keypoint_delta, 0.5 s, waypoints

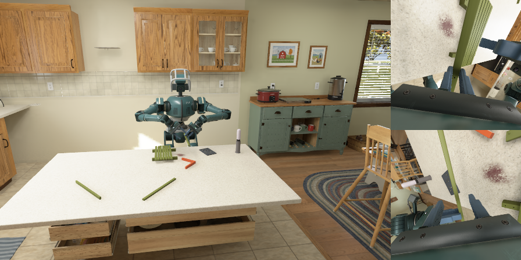R -110 633 1973, 70 71 10, -70 70 -11, 60. L -75 665 2052, -70 71 -11, -70 -71 -12, 17. Base. Camera 1568, 0 29 96, 100 0 0

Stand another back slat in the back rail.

R486487499500500500500500500 L500500500512511502489488498 B500500500
